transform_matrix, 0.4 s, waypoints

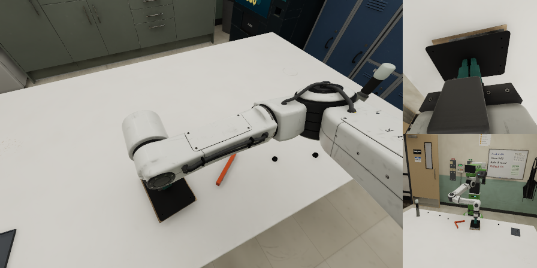R 741 171 48, 1 0 -100, 99 12 1, 8. Base. Head -25 52. Camera 511 163 536, 56 -26 -79, -42 -91 0
matrix: -0.120 0.993 0.009 0.741 0.993 0.120 -0.004 0.171 -0.005 0.009 -1.000 0.048; gripper: 0.008
base: 0.000 0.000 0.000
head: -0.436 0.907

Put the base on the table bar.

matrix: -0.120 0.993 0.010 0.740 0.993 0.120 -0.003 0.170 -0.004 0.010 -1.000 0.041; gripper: 0.001
head: -0.422 0.917
